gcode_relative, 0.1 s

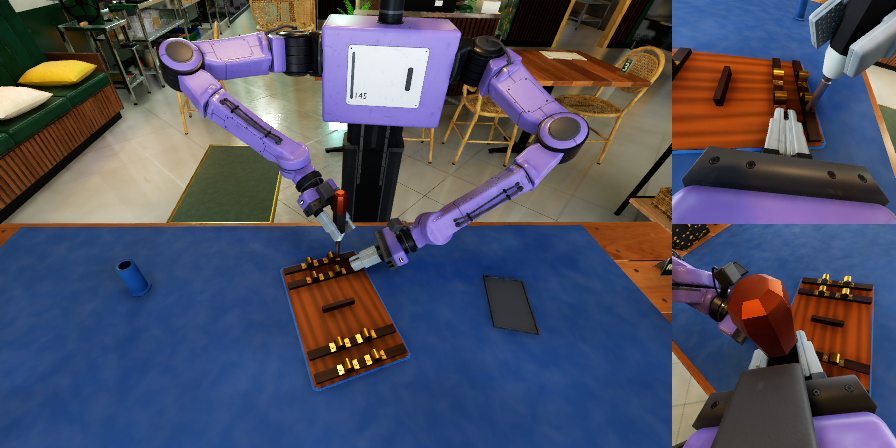R 450 -79 120, 54 63 -55, 76 -64 1, 35. L 470 -40 29, 23 -86 -46, -97 -26 0, 4. Base. Camera 989 -58 634, -74 -5 -68, -9 100 2

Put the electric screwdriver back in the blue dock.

T1 G91 G1 X0.0 Y0.0 Z4.0 A0.0 B0.0 C0.0 S26.1
T2 G91 G1 X0.0 Y0.0 Z0.0 A0.0 B0.0 C0.0 S7.2
